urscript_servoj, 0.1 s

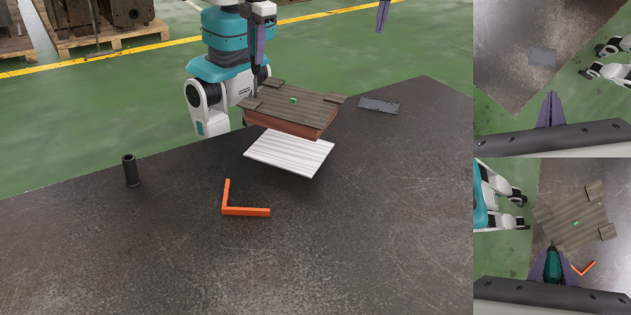R joints 117 56 -101 115 -72 94 -20, 393 -243 319, 0 0 -100, 98 -21 0, 27. L joints 69 73 -55 110 -91 106 -15, 399 390 262, -1 1 -100, -76 -65 0, 2. Torso joints 400. Base. Camera 1230 -1032 802, -61 52 -59, 65 76 0
servoj([2.0397, 0.9807, -1.7541, 2.0098, -1.2484, 1.6463, -0.3440]) # right
rq_move(202) # right
servoj([1.2055, 1.2787, -0.9606, 1.9118, -1.5876, 1.8570, -0.2660]) # left
rq_move(252) # left
set_torso([0.400])
set_base([0.000, 0.000, 0.0000])

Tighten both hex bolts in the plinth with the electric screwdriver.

servoj([2.0130, 0.9838, -1.7393, 2.0107, -1.2638, 1.6467, -0.5832]) # right
rq_move(221) # right
servoj([1.1994, 1.2795, -0.9641, 1.9127, -1.5923, 1.8489, -0.2668]) # left
rq_move(255) # left
set_torso([0.403])
set_base([0.000, 0.000, -0.0003])
